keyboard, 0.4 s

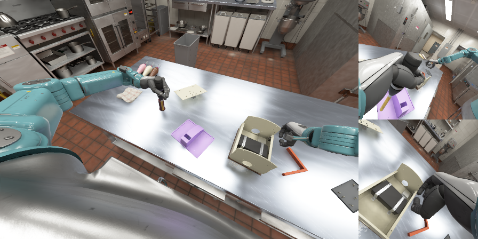R 439 469 244, 0 100 0, 42 0 91, 2, tips 18 34 106, 18 60 108, 6 43 74. L -57 343 387, 53 24 -82, -85 6 -53, 0, tips 15 -44 122, 21 -48 125, 5 -41 121. Base. Head 25 53. Camera 673, 0 80 61, 100 0 0

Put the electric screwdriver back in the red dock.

R> x1 L> a7 f14 w50 q15
